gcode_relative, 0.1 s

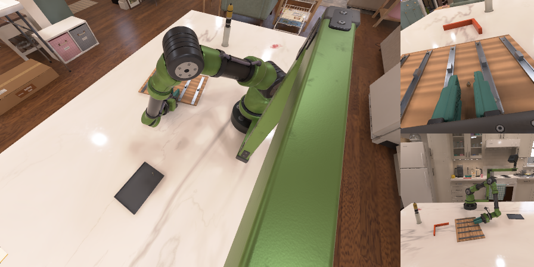R 372 44 31, 19 -94 -27, -98 -20 0, 22. Camera 12 442 530, 24 -44 -87, -88 -48 0

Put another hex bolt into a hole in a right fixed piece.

G91 G1 X0.5 Y-0.9 Z0.0 A0.0 B0.0 C0.0 S15.3
